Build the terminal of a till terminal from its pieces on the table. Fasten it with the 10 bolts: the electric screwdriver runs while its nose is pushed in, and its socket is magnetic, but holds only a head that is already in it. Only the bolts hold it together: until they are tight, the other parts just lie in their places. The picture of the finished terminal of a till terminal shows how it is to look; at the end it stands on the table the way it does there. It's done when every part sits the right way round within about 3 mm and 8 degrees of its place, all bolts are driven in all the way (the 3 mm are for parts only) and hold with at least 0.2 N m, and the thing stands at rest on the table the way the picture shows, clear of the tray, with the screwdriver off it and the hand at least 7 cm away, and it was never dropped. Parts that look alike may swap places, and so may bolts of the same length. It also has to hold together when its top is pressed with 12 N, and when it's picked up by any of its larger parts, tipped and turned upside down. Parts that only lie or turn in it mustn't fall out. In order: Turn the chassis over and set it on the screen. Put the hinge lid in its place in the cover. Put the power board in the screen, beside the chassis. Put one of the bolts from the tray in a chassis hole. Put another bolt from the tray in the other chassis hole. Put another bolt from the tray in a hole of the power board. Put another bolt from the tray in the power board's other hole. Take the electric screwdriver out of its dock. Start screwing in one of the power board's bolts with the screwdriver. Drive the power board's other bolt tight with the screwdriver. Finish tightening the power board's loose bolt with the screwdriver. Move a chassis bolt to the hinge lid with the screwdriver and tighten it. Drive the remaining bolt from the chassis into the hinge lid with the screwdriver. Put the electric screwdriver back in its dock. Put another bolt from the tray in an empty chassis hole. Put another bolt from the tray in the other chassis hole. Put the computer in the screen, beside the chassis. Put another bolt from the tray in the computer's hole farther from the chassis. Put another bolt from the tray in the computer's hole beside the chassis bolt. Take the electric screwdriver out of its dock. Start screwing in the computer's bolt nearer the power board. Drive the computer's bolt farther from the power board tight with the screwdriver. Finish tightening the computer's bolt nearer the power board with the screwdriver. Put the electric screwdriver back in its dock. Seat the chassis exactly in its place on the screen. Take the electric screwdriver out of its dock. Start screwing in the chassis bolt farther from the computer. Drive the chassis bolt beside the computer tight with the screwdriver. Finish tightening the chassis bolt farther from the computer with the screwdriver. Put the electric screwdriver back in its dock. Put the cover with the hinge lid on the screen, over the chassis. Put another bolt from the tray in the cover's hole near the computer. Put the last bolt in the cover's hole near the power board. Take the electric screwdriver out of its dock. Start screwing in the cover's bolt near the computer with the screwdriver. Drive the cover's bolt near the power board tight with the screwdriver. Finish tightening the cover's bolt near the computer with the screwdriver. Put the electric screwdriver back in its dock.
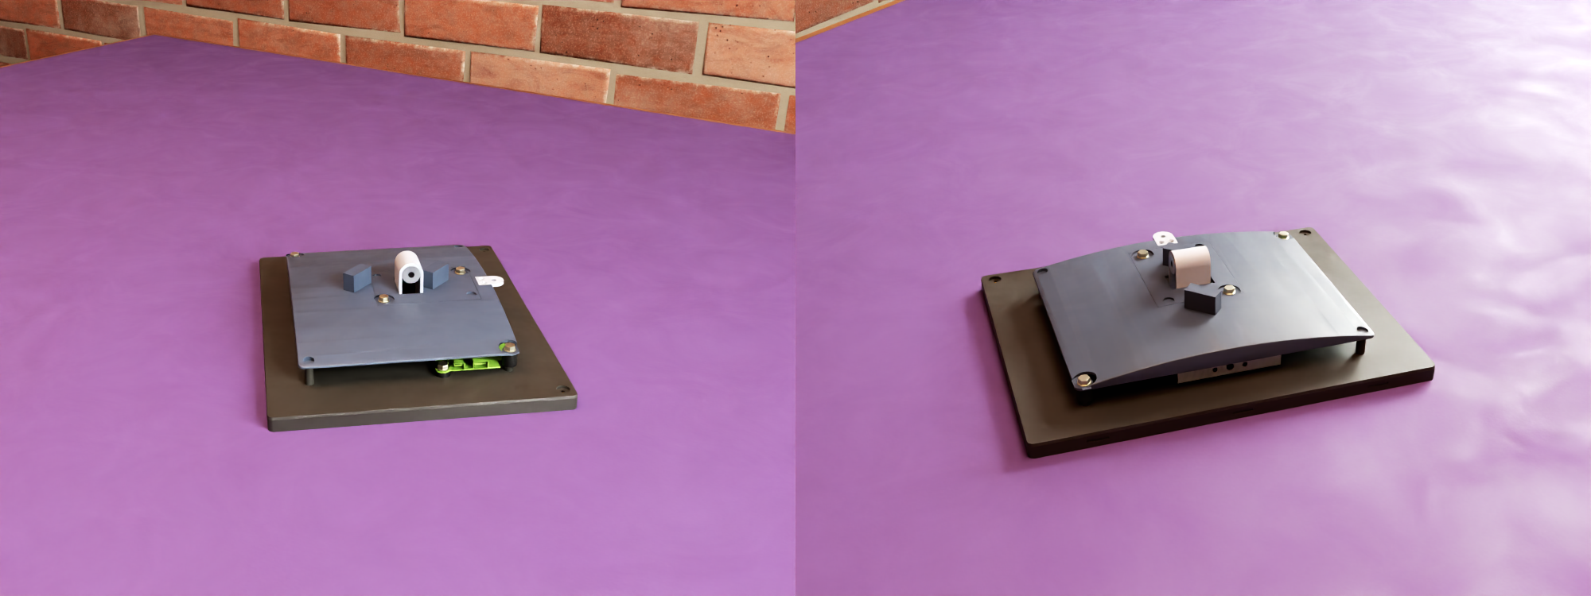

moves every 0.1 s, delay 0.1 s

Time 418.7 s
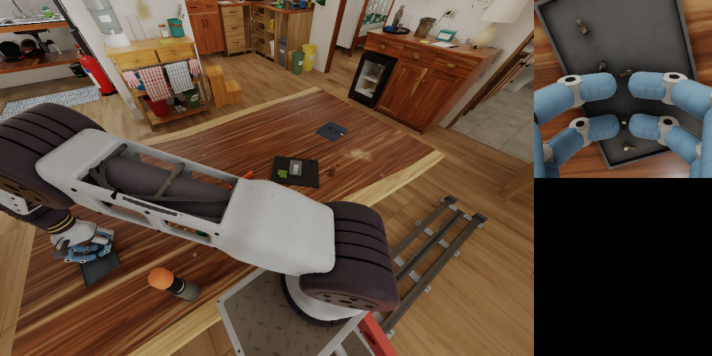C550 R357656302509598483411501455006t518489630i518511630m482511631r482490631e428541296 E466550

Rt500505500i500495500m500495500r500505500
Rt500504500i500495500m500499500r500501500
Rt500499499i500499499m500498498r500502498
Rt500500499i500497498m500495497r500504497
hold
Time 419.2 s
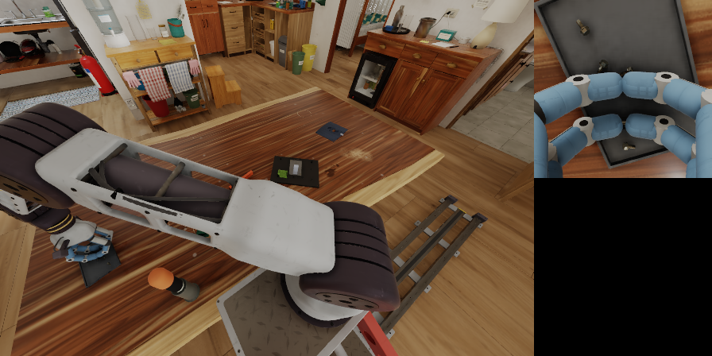C550 R357656302509598483411501455000t518492630i518507630m482509631r482491631e428541296 E466550

Rt500501499
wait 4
R500499500
R500496500
R500494500
R500494500
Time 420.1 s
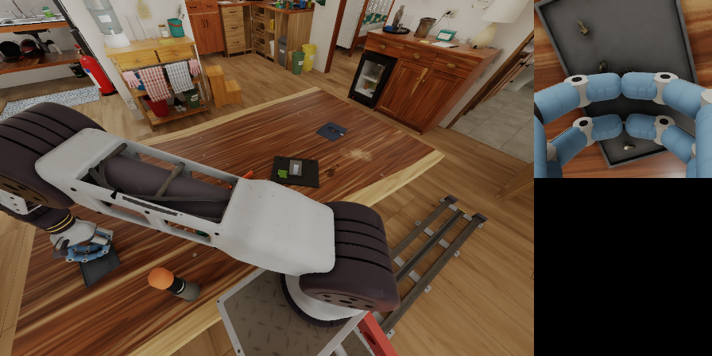C550 R357655302509598483411501455000t518493630i518506630m482509631r482491631e428541296 E466550

R500496500
hold
hold
hold
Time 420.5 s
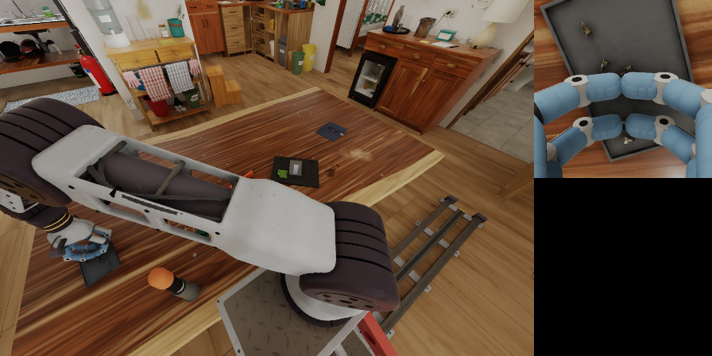C550 R357653302509598483411501455000t518493630i518506630m482509631r482491631e428540296 E466550

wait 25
R500497500
R501490501
R504480502
R508470504499501499500
R514467506497503498500
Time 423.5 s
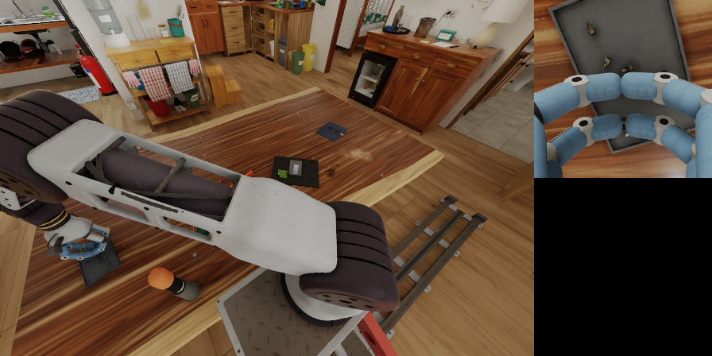C550 R358649302509598483411501455000t518493630i518506630m482509631r482491631e430536296 E466550

R523471510494505496500
R530478514491507495500
R533486518488510494500
R534491520486512494500
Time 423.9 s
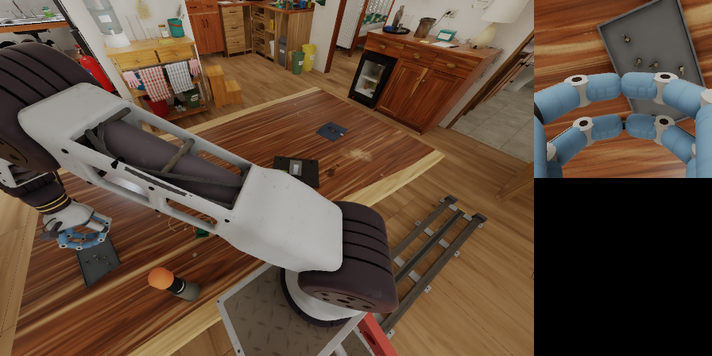C550 R367637306512596475408501461000t518493630i518506630m482509631r482491631e435525301 E466550

R536494520485513494500
R537494520484514495500
R536496520484514497500
R536497521484515498500
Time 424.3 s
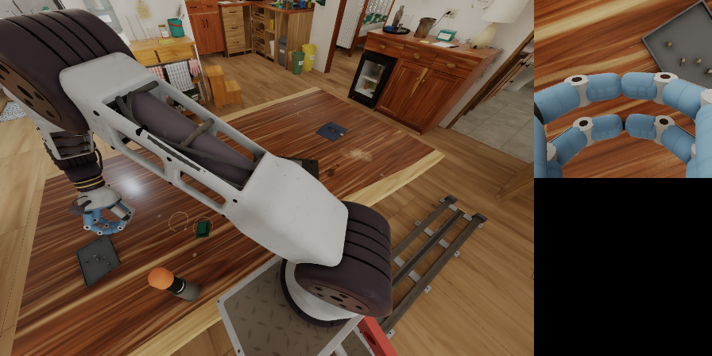C550 R384634314511586450402502481000t518493630i518506630m482509631r482491631e444520316 E466550

R536498520484516499500
R536500521484516501500
R535499521485516502500
R536499522485517503500
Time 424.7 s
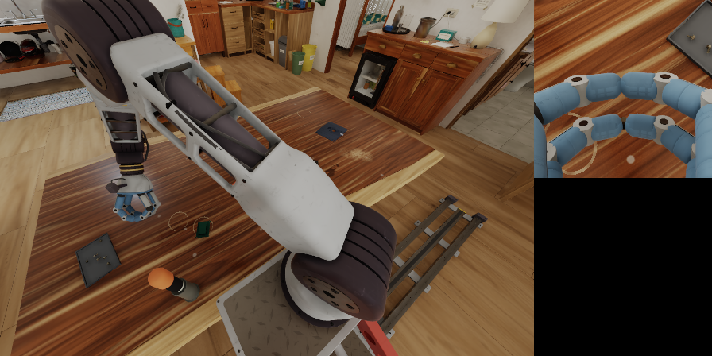C550 R396633321500574433400500501000t518493630i518506630m482509631r482491631e451519326 E466550

R538498522486518504500
R540498523487518504500
R540498522487518505500
R540500521488519506500
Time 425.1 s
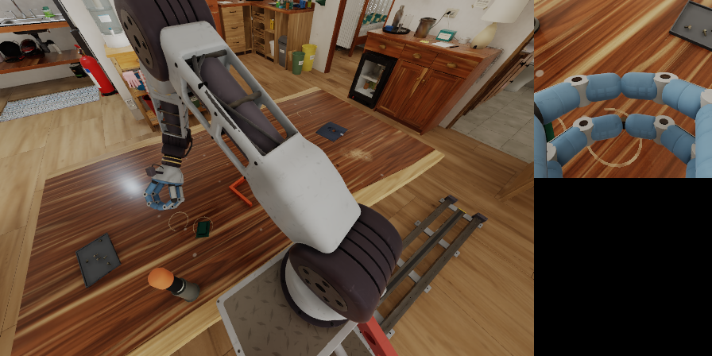C550 R412631330477559422404498526000t518493630i518506630m482509631r482491631e464517340 E466550

R540500521489520507500
R540500521490521507500
R540501520491521507500
R541501518492522508500
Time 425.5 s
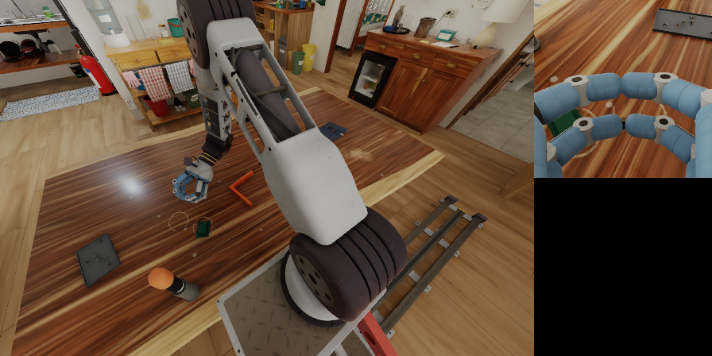C550 R427631339450542425416495554000t518493630i518506630m482509631r482491631e480518353 E466550

R540501518493522508500
R540501518494523507500
R540501520495523507500
R541501520496524507500
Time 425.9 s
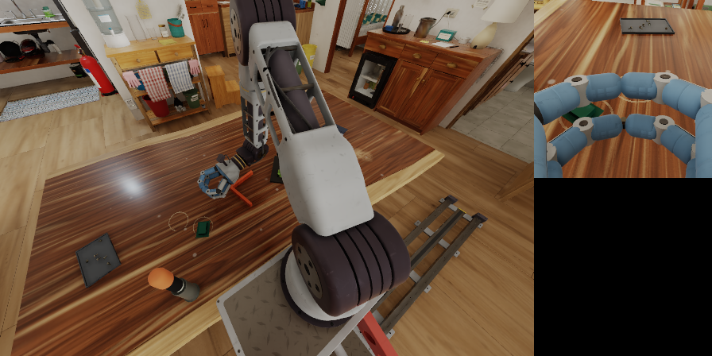C550 R445631348421527445442494581000t518493630i518506630m482509631r482491631e503522365 E466550

R541501518497524507500
R541500517498524506500
R540500517498525506500i500499499
R540500517498525505500
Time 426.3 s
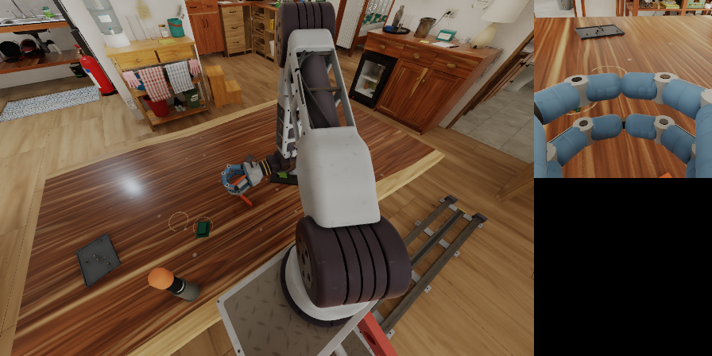C550 R462630357404516475474493596000t518493630i518506630m482509631r482491631e525526371 E466550

R539501516499525504500
R538500516500526503500
R537501516500526502500
R538500516500526502500
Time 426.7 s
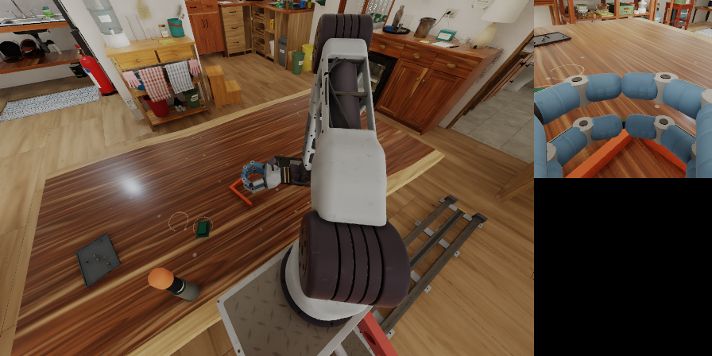C550 R478630365401511512512494599000t518493630i518506630m482509631r482491631e545531371 E466550

R539500515500526501500
R538500514500527500500
R537500514500526499500
R537502515500523498500
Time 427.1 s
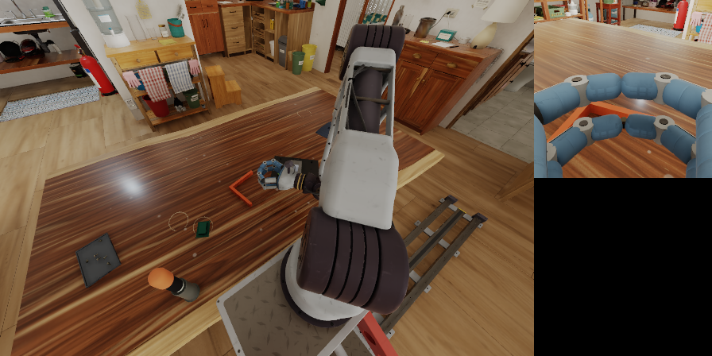C550 R493630371411510544543494590000t518493630i518506630m482509631r482491631e557534369 E466550

R538503516500520498500
R538506518499515498500
R538508519499509499500
R532513517500505499500
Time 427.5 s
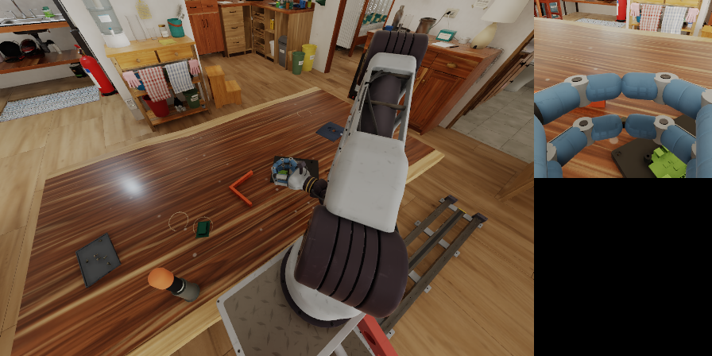C550 R511632380428513568568493573000t518493630i518506630m482509631r482491631e571535365 E466550

R520520511
R509521506
R503516502
R500509501
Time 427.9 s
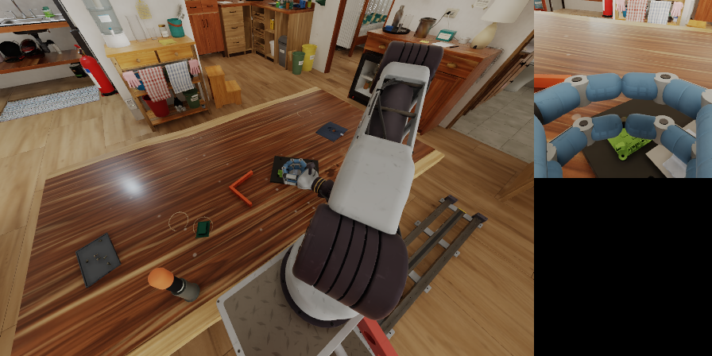C550 R519640384430513570570493571000t518493630i518506630m482509631r482491631e576542364 E466550

hold
hold
hold
hold
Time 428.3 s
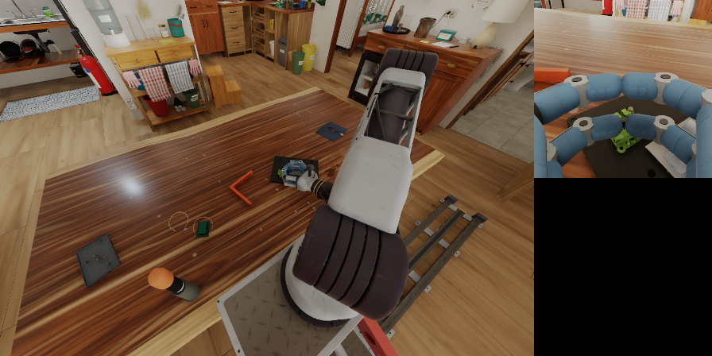C550 R518641384430513570570493571000t518493630i518506630m482509631r482491631e576543365 E466550

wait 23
R500500500499500500500
R500500500497500499500
R500499500495501498500
R500498500492501497500
R500499500492501497500
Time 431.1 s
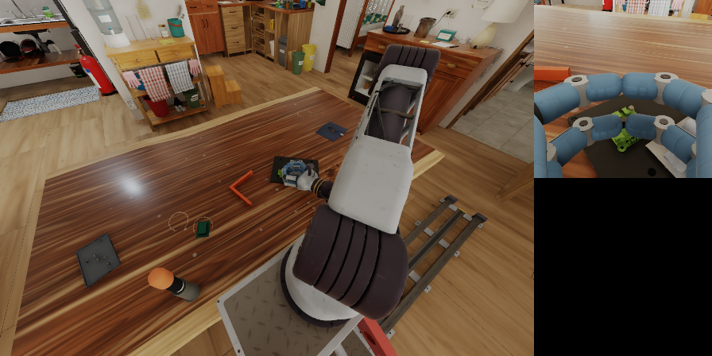C550 R518641384431518570571495571000t518493630i518506630m482509631r482491631e574538364 E466550

R500499501493501497500
hold
R500499500498500499500
hold
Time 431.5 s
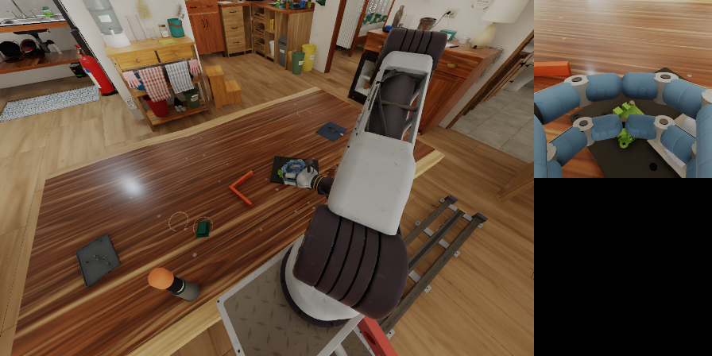C550 R518641384432526569571498570000t518493630i518506630m482509631r482491631e572534363 E466550

hold
hold
R500500500
R500502501
R499504501
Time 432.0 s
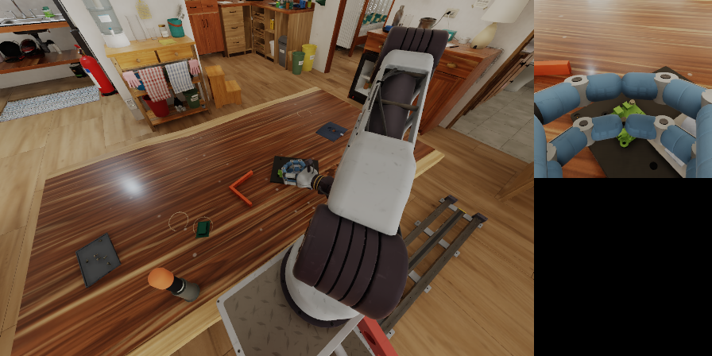C550 R518641384432526569571498570000t518493630i518506630m482509631r482491631e572534363 E466550

R499507501
R500509500
R500510500
R500509500e502509499
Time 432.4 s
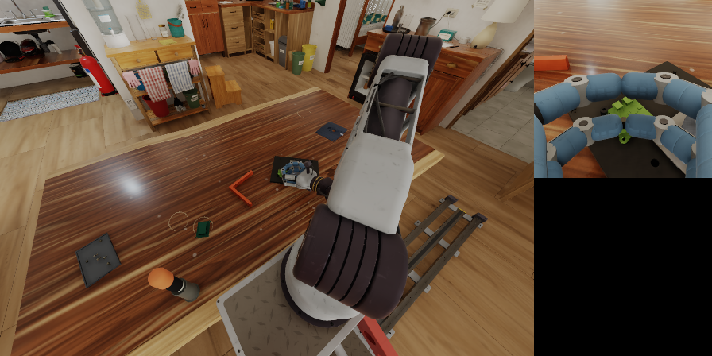C550 R518645384432526569571499570000t518493630i518506630m482509631r482491631e572537365 E466550

R500507500
R500505499
hold
hold
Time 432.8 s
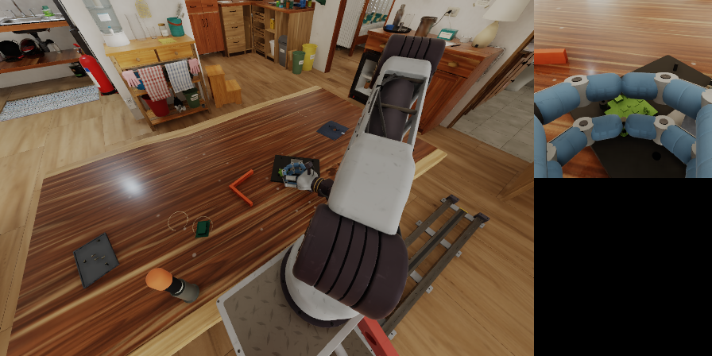C550 R519644383432526569571498570000t518493630i518506630m482509631r482491631e574537364 E466550

R500500500
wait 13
R500501500
R500502500
hold
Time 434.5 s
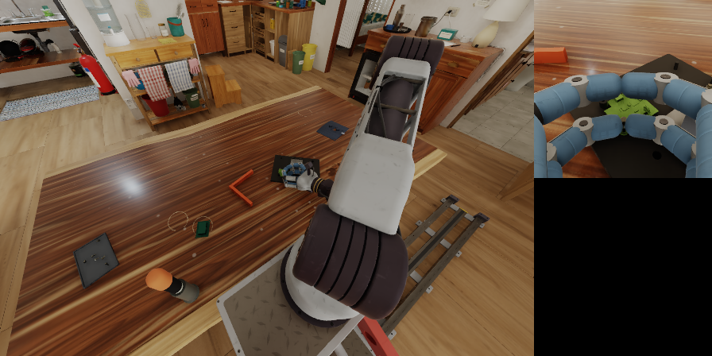C550 R519644383432526569571499570000t518493630i518506630m482509631r482491631e574537364 E466550

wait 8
R500501500
hold
hold
hold
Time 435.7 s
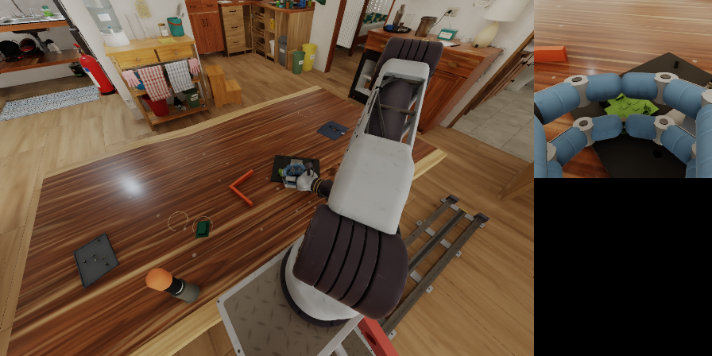C550 R519645383432526569571498570000t518493630i518506630m482509631r482491631e574538364 E466550

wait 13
R500499500499501500500
hold
hold
hold
hold
hold
hold
hold
R500501500
hold
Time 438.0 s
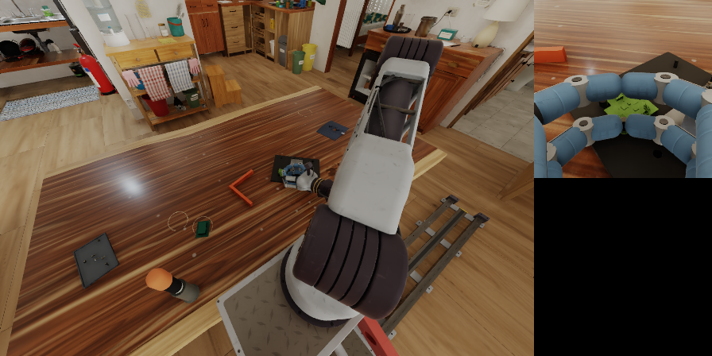C550 R519645383433527569572499570000t518493630i518506630m482509631r482491631e574537364 E466550

hold
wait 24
R500501500
R500502500
hold
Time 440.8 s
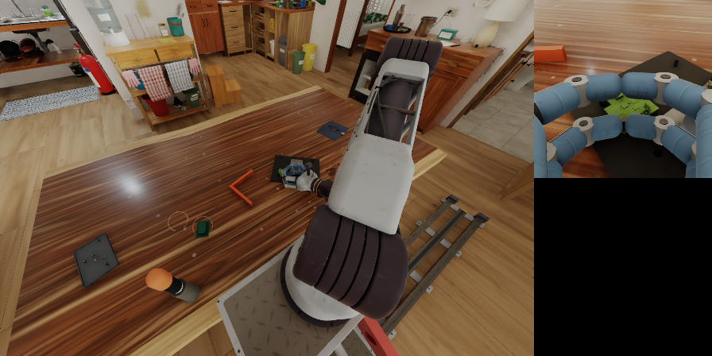C550 R519645383433527569572499570000t518493630i518506630m482509631r482491631e574538364 E466550

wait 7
R500501500
R500502500
hold
hold
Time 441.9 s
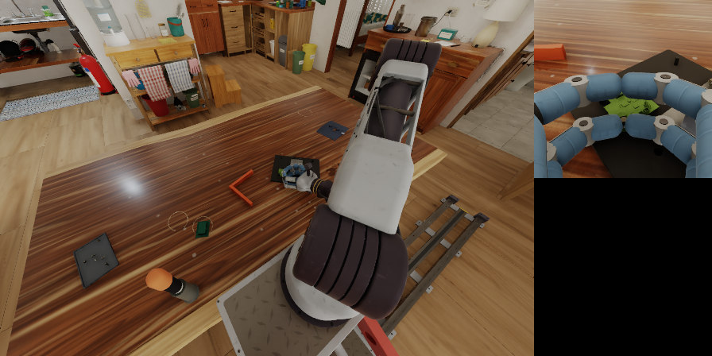C550 R519646383433527569572499570000t518493630i518506630m482509631r482491631e574539364 E466550

hold
hold
hold
hold
hold
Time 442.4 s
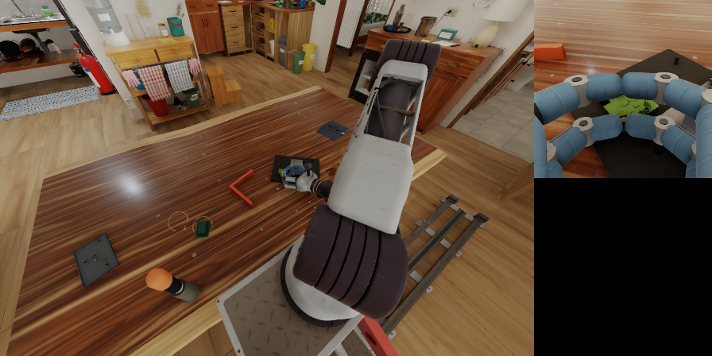C550 R519646383433527569572499570000t518493630i518506630m482509631r482491631e574539364 E466550

hold
hold
hold
hold
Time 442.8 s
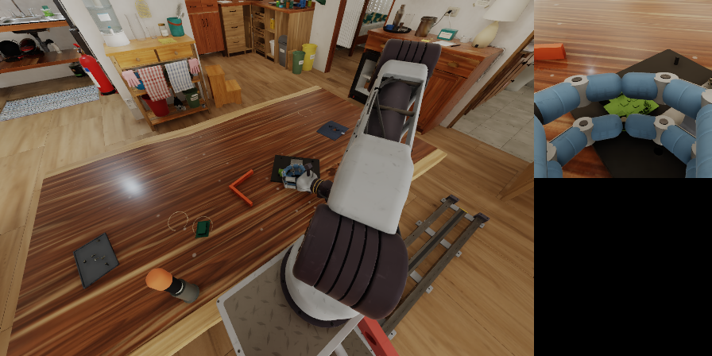C550 R519646383433527569572499570000t518493630i518506630m482509631r482491631e574539364 E466550

hold
hold
hold
hold
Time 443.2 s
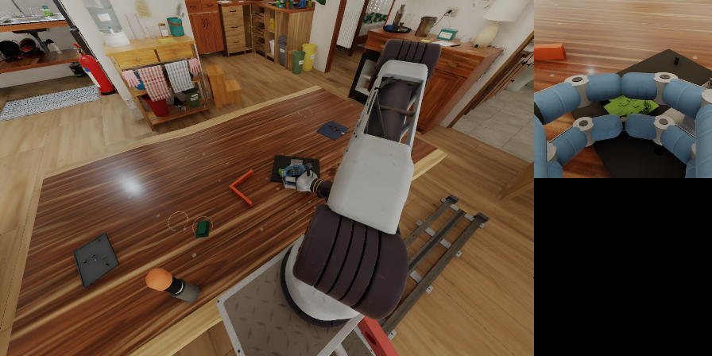C550 R519646383433527569572499570000t518493629i518506629m482509631r482491631e574539364 E466550

hold
hold
hold
hold
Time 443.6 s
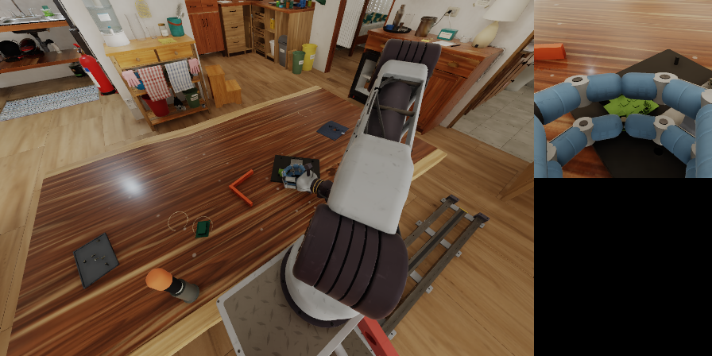C550 R519646383433527569572499570000t518493629i518506629m482509631r482491631e574539364 E466550

hold
hold
hold
hold
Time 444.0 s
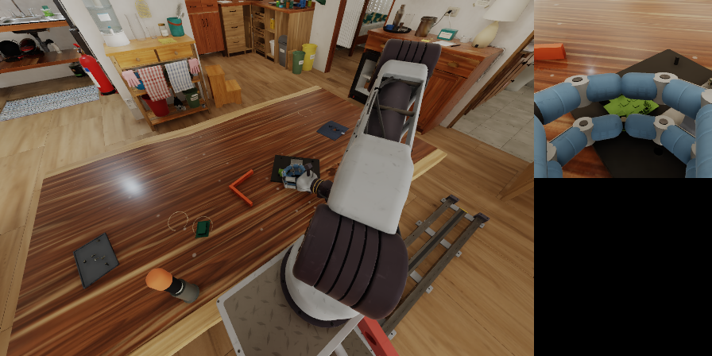C550 R519646383433527569572499570000t518493629i518506629m482509631r482491631e574539364 E466550

hold
hold
hold
R500501500
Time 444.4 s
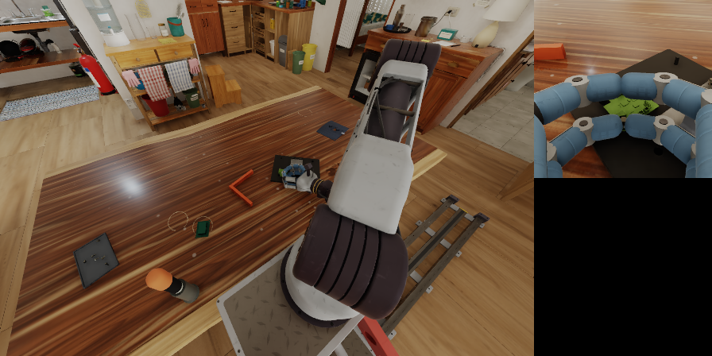C550 R519646383433527569572499570000t518493629i518506629m482509631r482491631e574539364 E466550

hold
hold
hold
hold
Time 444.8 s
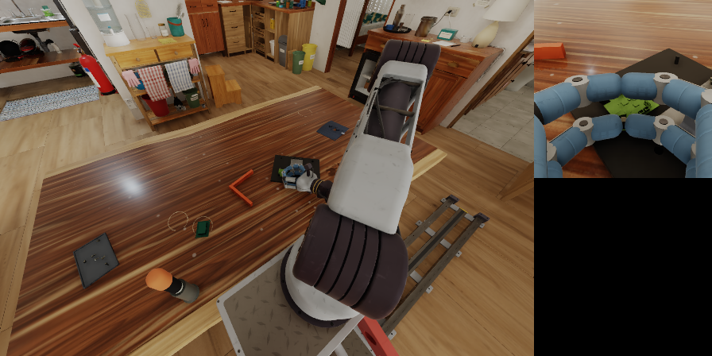C550 R519646383433527569572499570000t518493629i518506629m482509631r482491631e574539365 E466550

hold
hold
hold
hold
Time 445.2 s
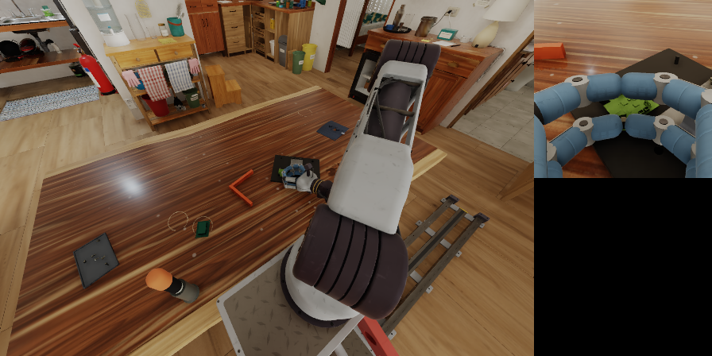C550 R519646383433527569572499570000t518493629i518506629m482509631r482491631e574539365 E466550

hold
hold
hold
hold
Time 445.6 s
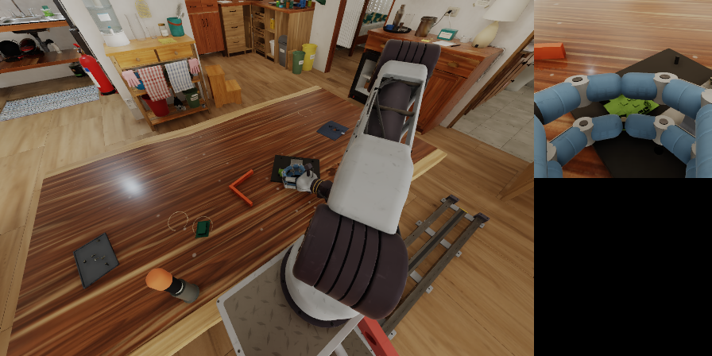C550 R519646383433527569572499570000t518493629i518506629m482509631r482491631e574539365 E466550

hold
hold
hold
hold
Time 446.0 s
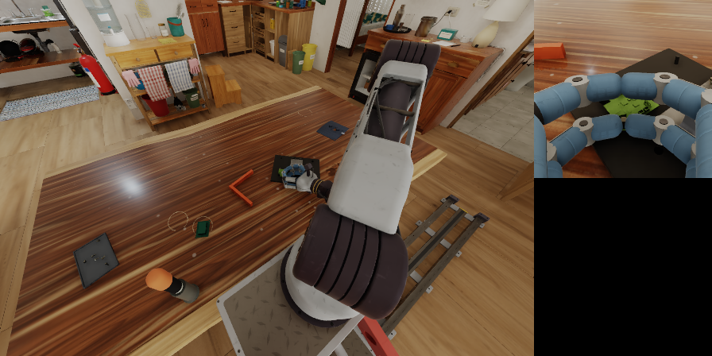C550 R519646383433527569572499570000t518493629i518506629m482509631r482491631e574539365 E466550

hold
hold
hold
hold
